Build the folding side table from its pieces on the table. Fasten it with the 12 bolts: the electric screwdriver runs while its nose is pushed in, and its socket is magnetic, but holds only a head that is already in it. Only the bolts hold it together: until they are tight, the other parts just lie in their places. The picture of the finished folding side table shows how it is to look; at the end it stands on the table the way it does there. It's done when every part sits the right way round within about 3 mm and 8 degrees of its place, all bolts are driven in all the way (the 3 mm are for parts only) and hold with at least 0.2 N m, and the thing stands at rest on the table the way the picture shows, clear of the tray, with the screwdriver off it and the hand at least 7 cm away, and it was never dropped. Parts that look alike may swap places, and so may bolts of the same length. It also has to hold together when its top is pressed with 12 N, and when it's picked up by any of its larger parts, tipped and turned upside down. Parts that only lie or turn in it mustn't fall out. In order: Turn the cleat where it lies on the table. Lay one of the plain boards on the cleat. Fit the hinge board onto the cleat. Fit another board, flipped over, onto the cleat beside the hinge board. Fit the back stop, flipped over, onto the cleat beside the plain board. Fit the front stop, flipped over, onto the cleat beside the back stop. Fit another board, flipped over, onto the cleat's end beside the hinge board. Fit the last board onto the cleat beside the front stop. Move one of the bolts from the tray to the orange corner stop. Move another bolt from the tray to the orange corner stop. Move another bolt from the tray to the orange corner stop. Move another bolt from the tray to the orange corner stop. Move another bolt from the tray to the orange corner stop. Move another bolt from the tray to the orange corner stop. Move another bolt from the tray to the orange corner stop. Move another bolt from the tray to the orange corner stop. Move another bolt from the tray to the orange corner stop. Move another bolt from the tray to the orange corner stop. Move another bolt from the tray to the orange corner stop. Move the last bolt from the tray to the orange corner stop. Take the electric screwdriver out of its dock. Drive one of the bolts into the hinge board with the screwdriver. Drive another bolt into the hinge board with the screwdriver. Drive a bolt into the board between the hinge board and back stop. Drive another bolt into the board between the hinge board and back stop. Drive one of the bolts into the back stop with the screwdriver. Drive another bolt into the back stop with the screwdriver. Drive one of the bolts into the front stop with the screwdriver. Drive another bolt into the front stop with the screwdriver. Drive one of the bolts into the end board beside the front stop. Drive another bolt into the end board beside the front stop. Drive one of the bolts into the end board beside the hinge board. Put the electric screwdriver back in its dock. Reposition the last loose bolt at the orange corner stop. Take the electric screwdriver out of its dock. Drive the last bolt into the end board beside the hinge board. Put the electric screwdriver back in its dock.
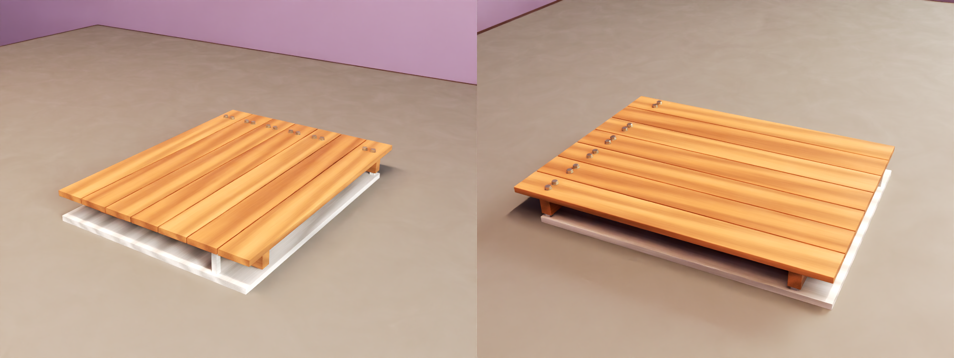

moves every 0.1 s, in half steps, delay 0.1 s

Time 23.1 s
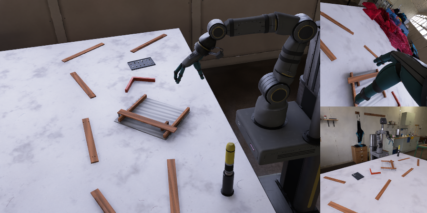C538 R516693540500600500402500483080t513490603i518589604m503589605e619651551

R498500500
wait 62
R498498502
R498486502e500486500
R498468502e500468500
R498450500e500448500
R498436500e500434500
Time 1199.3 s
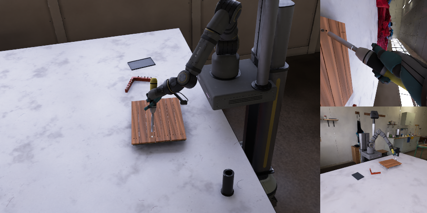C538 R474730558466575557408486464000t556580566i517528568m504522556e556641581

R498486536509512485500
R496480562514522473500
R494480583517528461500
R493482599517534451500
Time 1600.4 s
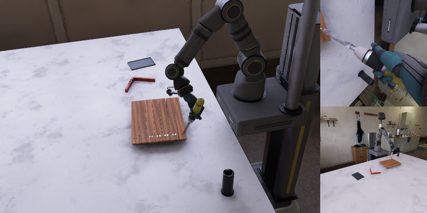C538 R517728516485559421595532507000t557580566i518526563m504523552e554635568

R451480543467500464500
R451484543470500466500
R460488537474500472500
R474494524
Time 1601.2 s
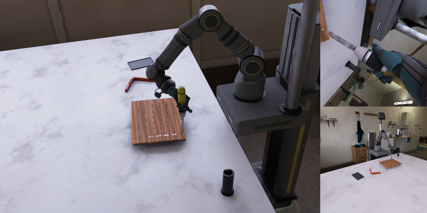C538 R507724525499540409600507502000t557580566i518526563m504523552e538646574

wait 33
R500500500
hold
R500502500
R500502502
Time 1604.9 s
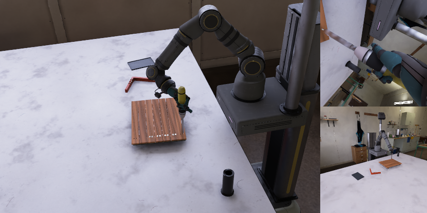C538 R507724525499540409600507502000t557580566i518526563m504523552e538646574

R500502502
R502502502
R504500502
R506500502
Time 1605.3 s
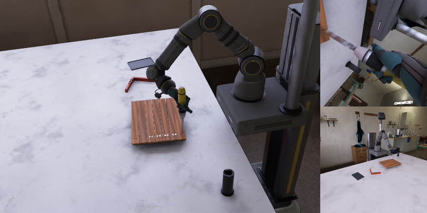C538 R507725525499540409600507502000t557580566i518526563m504523552e538646574

R506500502
hold
R500500502
R496500502502500500500
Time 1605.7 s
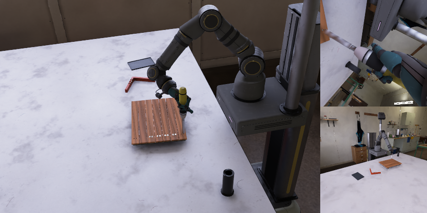C538 R508725525499540409600507502000t557580566i518526563m504523552e538646574

R494500502
R494500502
R494498502
hold
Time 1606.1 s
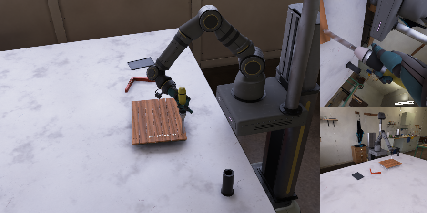C538 R507725525499541409600507502000t556580566i518526563m504523552e538646574

R500498500
R504498500
hold
hold
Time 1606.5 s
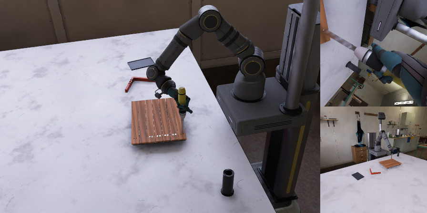C538 R508725525499541409600507502000t557580566i518526563m504523552e538646574

R500498502
hold
hold
Re501498480
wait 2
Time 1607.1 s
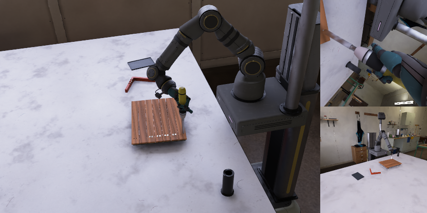C538 R508725525499541409600507502000t557580566i518526563m504523552e538646572

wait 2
R500502502
R500504502
R500508502
R500510500
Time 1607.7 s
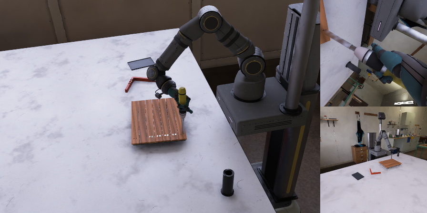C538 R508725525499541409600507502000t556580566i518526563m504523552e538646572

R500508500
hold
R500502502
hold
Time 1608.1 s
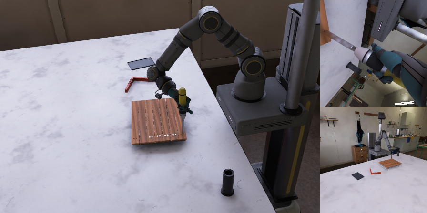C538 R508726525499541409600507502000t556580566i518525562m504523552e537646572

hold
R498504502
hold
hold
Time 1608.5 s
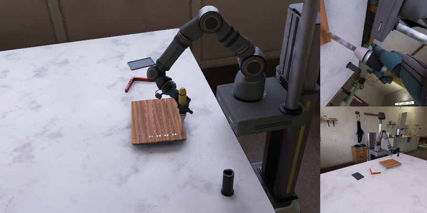C538 R508726525499541409600507502000t556580566i518525562m504523552e538646572

hold
R500504500
hold
hold
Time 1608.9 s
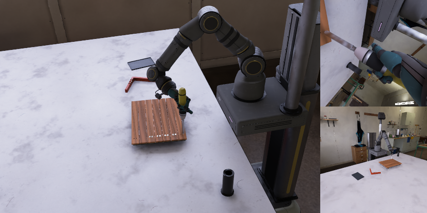C538 R508726525499541409600507502000t556580566i518525562m504523552e537646572

hold
hold
R500504502
hold
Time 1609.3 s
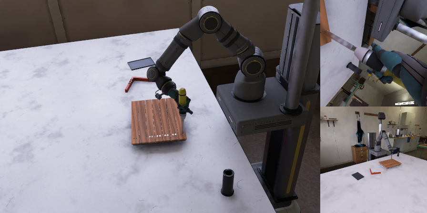C538 R508726525499541409600507502000t556580566i518525562m504523552e537646572

hold
hold
R498504502
hold
